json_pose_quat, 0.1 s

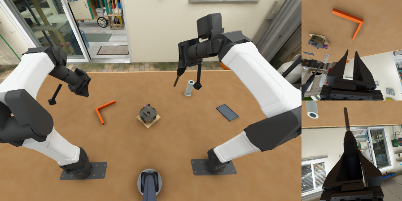R 426 -170 1071, 77 28 -58, -34 94 0, 37. L 372 322 944, 32 -39 -87, 78 63 1, 21. Camera -82 -2 1403, 66 -2 -75, -3 -100 0
{"right": {"position": [0.426, -0.170, 1.071], "rotation": [0.453, -0.153, 0.875, 0.080], "gripper": 0.037}, "left": {"position": [0.372, 0.322, 0.944], "rotation": [0.236, 0.417, 0.871, -0.109], "gripper": 0.021}}

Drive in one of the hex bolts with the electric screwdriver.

{"right": {"position": [0.398, -0.136, 1.063], "rotation": [0.456, -0.200, 0.861, 0.107], "gripper": 0.027}}
